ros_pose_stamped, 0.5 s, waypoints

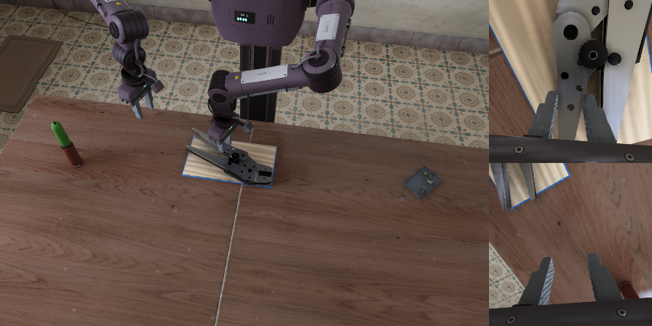R 421 -294 259, 0 0 -100, 92 -39 0, 38. L 361 -67 56, 0 0 -100, 91 -42 0, 28. Base. Camera 1210 116 1170, -57 -8 -81, -15 99 1
right_pose: {position: {x: 0.4206, y: -0.2941, z: 0.2588}, orientation: {x: -0.834, y: -0.552, z: 0.001, w: 0.001}}
right_gripper: {position: 0.0380}
left_pose: {position: {x: 0.3607, y: -0.0671, z: 0.0563}, orientation: {x: 0.844, y: 0.537, z: 0.000, w: 0.002}}
left_gripper: {position: 0.0282}
base: {forward: 0.0000, left: 0.0000, turn_left: 0.000}

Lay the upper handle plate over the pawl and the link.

right_pose: {position: {x: 0.4207, y: -0.2942, z: 0.2587}, orientation: {x: -0.833, y: -0.553, z: -0.003, w: 0.002}}
left_pose: {position: {x: 0.3602, y: -0.0672, z: 0.0521}, orientation: {x: 0.844, y: 0.537, z: 0.000, w: 0.002}}
left_gripper: {position: 0.0003}
base: {forward: 0.0003, left: -0.0001, turn_left: 0.001}
